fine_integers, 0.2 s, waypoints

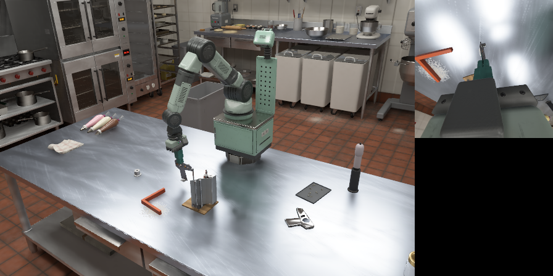R 405 -107 132, -7 6 -100, -98 16 8, 1. Camera 1507 891 947, -72 -54 -43, -59 81 -4
40511,-10716,13213,20237,-23745,-1444,125

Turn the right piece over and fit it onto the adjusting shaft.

41129,-10848,13225,21101,-21844,-2511,0
